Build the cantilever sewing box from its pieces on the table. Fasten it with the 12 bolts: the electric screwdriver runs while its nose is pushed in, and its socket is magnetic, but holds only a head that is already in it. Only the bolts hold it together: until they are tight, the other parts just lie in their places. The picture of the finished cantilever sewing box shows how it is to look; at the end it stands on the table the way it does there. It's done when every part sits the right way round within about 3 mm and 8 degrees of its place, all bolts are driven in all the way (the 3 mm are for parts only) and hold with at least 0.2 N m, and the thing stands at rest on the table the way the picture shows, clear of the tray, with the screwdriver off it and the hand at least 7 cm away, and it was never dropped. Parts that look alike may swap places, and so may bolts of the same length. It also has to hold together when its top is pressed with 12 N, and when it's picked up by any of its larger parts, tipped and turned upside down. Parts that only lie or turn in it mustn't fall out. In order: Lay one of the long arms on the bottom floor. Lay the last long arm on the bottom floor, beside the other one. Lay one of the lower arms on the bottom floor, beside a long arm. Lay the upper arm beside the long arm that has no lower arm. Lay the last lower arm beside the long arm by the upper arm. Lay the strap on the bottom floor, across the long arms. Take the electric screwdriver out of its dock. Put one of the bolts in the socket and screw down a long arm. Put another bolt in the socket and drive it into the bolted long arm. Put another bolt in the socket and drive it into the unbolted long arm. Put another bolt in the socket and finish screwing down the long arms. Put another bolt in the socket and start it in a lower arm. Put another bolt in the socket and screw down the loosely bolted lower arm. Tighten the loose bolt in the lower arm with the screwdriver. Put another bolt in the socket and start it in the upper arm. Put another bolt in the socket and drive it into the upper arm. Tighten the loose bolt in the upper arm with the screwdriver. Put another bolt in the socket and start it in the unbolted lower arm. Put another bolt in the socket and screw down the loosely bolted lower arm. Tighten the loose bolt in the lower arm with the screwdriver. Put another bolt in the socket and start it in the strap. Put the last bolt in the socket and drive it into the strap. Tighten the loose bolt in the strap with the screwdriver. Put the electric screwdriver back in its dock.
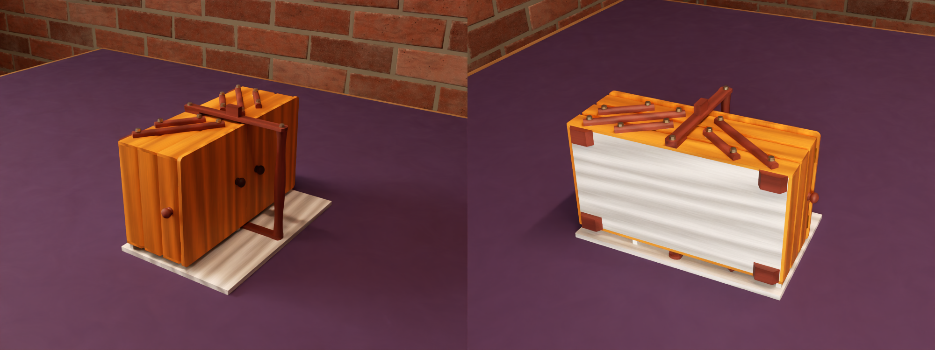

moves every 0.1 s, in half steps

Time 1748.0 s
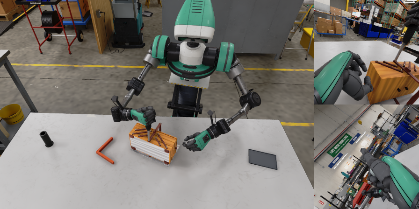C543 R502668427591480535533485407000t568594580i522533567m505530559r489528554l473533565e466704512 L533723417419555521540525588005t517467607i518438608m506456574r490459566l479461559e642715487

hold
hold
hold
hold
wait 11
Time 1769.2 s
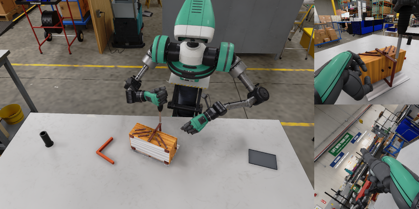C543 R516665456591479535533486407000t568594580i522533566m505530559r489528554l473533565e458721536 L535720440435574516555531578005t517467607i518438608m506456574r490459566l479461559e653709491

R499508498
R500506500
hold
R501502502
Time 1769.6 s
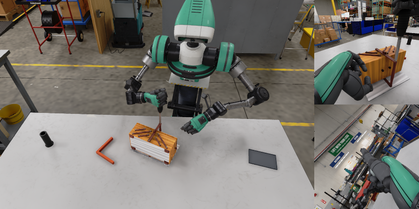C543 R516666456591479535533486407000t568594580i522533566m505530559r489528554l473533565e459721536 L535720440435574516555531578005t517467607i518438608m506456574r490459566l479461559e653709491

R501502502
R501502502
R500502500
R500502500
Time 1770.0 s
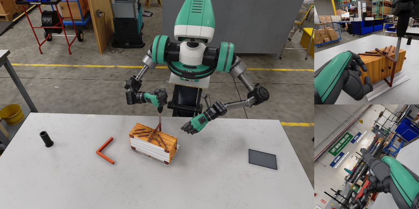C543 R516667456591479535533486407000t568594580i522533566m505530559r489528554l473533565e459721536 L535720440435574516555531578005t517467607i518438608m506456574r490459566l479461559e653709491

hold
hold
hold
hold
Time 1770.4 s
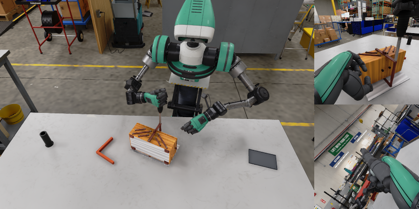C543 R517667456591480535533486407000t568594580i522533566m505530559r489528554l473533565e459721536 L535720440435574516555531578005t517467607i518438608m506456574r490459566l479461559e653709491

hold
hold
hold
hold
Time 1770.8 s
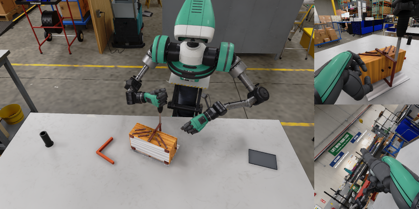C543 R517667456591480535533486407000t568594580i522533566m505530559r489528554l473533565e459721536 L535720440435574516555531578005t517467607i518438608m506456574r490459566l479461559e653709491

hold
hold
hold
hold
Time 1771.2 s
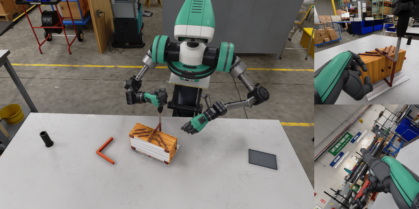C543 R517667456591480535533486407000t568594580i522533566m505530559r489528554l473533565e459721536 L535720440435574516555531578005t517467607i518438608m506456574r490459566l479461559e653709491

hold
hold
hold
hold
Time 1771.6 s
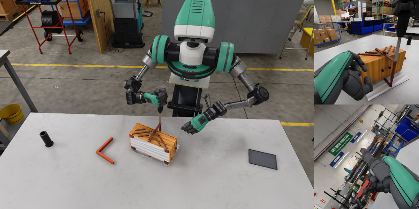C543 R517667456591480535533486407000t568594580i522533566m505530559r489528554l473533565e459721536 L535720440435574516555531578005t517467607i518438608m506456574r490459566l479461559e653709491

hold
hold
hold
hold
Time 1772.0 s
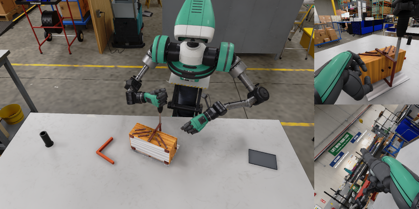C543 R517667456591480535533486407000t568594580i522533566m505530559r489528554l473533565e459721536 L535720440435574516555531578005t517467607i518438608m506456574r490459566l479461559e653709491

hold
hold
hold
hold
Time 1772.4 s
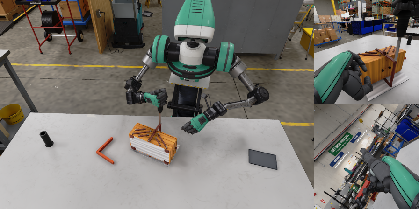C543 R517667456591480535533486407000t568594580i522533566m505530559r489528554l473533565e459721536 L535720440435574516555531578005t517467607i518438608m506456574r490459566l479461559e653709491

hold
hold
hold
hold
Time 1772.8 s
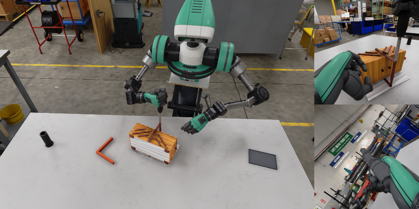C543 R517667456591480535533486407000t568594580i522533566m505530559r489528554l473533565e459721536 L535720440435574516555531578005t517467607i518438608m506456574r490459566l479461559e653709491

hold
hold
hold
hold
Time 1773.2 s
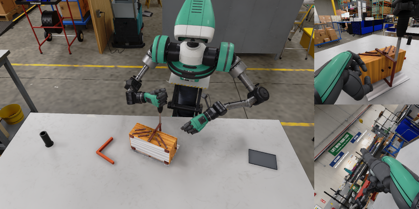C543 R517667456591480535533486407000t568594580i522533566m505530559r489528554l473533565e459721536 L535720440435574516555531578005t517467607i518438608m506456574r490459566l479461559e653709491

hold
hold
hold
hold
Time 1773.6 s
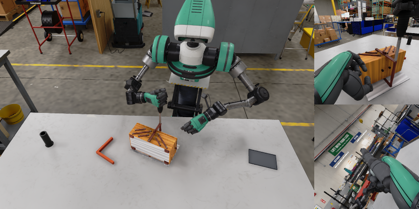C543 R517667456591480535533486407000t568594580i522533566m505530559r489528554l473533565e459721536 L535720440435574516555531578005t517467607i518438608m506456574r490459566l479461559e653709491

hold
hold
hold
hold
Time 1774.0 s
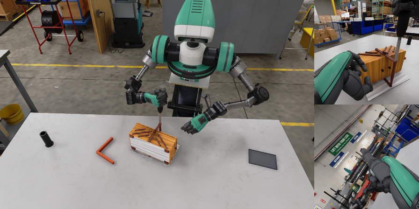C543 R517667456591480535533486407000t568594580i522533566m505530559r489528554l473533565e459721536 L535720440435574516555531578005t517467607i518438608m506456574r490459566l479461559e653709491

hold
hold
hold
hold
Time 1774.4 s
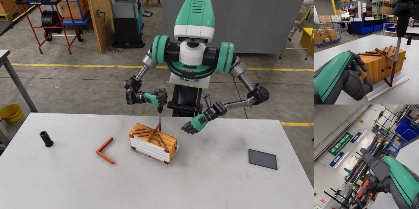C543 R517667456591480535533486407000t568594580i522533566m505530559r489528554l473533565e459721536 L535720440435574516555531578005t517467607i518438608m506456574r490459566l479461559e653709491

hold
hold
hold
R500504500
